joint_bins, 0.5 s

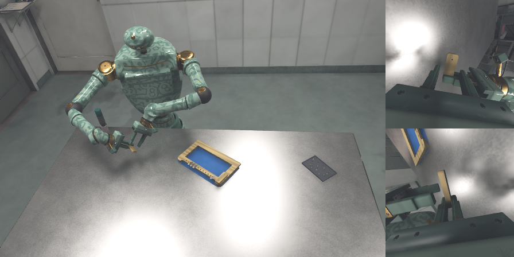R joints 79 43 -74 86 -90 90 -23, 506 -128 98, -27 65 -70, 41 -58 -70, 10. L joints 94 18 -96 106 -148 56 -65, 519 -96 122, 41 -58 -70, 27 -65 70, 46. Torso joints 238. Base. Camera 1756 280 1282, -75 -3 -66, 6 99 -11

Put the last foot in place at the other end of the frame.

128 128 128 128 128 128 128 0 123 120 127 114 128 122 126 107 128 128 128 128
